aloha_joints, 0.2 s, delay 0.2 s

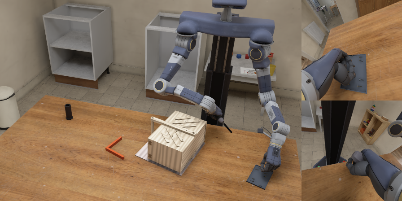R joints 23 38 -90 88 80 -93 -70, 216 -3 95, -21 -20 -96, -78 62 4, 0, tips 35 64 103, 20 38 68, 5 36 68, -9 33 63, -22 31 61. L joints 69 21 -58 75 42 -50 -9, 528 313 43, 9 -31 -95, -99 -15 -4, 0, tips 18 -39 106, 20 -51 108, 7 -44 64, -10 -42 58, -21 -41 52. Torso joints 651. Base. Camera 1864 80 1230, -81 -23 -53, -28 96 2
[1.196, 0.372, -1.010, 1.310, 0.725, -0.868, -0.149, 0.00, 0.018, -0.039, 0.106, 0.020, -0.051, 0.108, 0.007, -0.044, 0.064, -0.010, -0.042, 0.058, -0.021, -0.041, 0.052, 0.395, 0.665, -1.565, 1.539, 1.392, -1.622, -1.213, 0.00, 0.035, 0.064, 0.103, 0.020, 0.038, 0.068, 0.005, 0.036, 0.068, -0.009, 0.033, 0.063, -0.022, 0.031, 0.061, 0.651, 0.000, 0.000, 0.000]

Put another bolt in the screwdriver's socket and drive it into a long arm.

[1.185, 0.488, -1.006, 1.198, 1.155, -1.138, -0.555, 0.00, 0.018, -0.043, 0.104, 0.019, -0.048, 0.106, 0.007, -0.044, 0.064, -0.010, -0.042, 0.057, -0.021, -0.041, 0.052, 0.237, 0.735, -1.442, 1.446, 1.452, -1.626, -1.204, 0.00, 0.034, 0.064, 0.102, 0.021, 0.045, 0.059, 0.005, 0.044, 0.060, -0.010, 0.043, 0.053, -0.023, 0.041, 0.047, 0.652, 0.000, 0.000, 0.000]
